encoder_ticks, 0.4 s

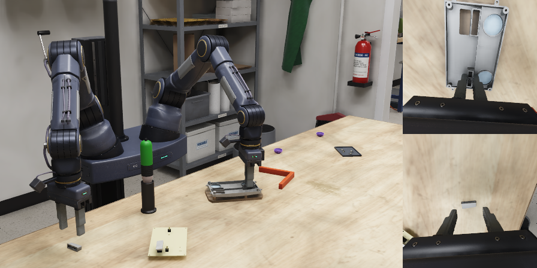R joints 22 39 -21 75 -4 55 44, 468 -518 62, 0 0 -100, -98 -18 0, 53. L joints -21 59 -15 73 -8 53 72, 572 78 40, 0 -2 -100, -81 59 -1, 12. Torso joints 455. Base. Camera 1499 -1109 644, -67 69 -28, 72 69 0
2302,2491,1813,2905,2005,2676,2549,53,1804,2714,1881,2882,1959,2651,2864,12,455,0,0,2048

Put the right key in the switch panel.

2302,2492,1813,2904,2005,2676,2549,53,1804,2717,1881,2882,1959,2648,2865,0,455,0,0,2048
